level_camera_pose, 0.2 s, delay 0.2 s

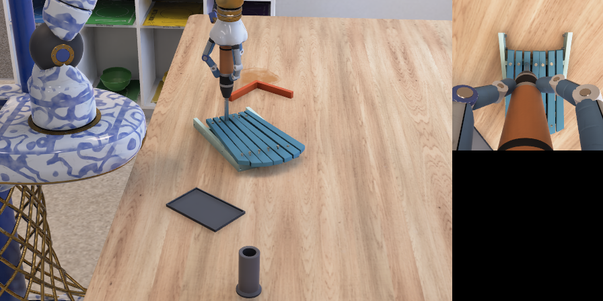R 3 736 1738, -3 100 7, 100 3 -8, 29, tips 0 -24 145, 20 8 144, -15 14 143. Base. Camera 903, 0 48 88, 100 0 0
R501684685497600507600503492029t500500500i500500500m500500500 B500500500

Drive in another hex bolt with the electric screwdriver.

R500687684497600506600504492014t500521490i475489486m518484488
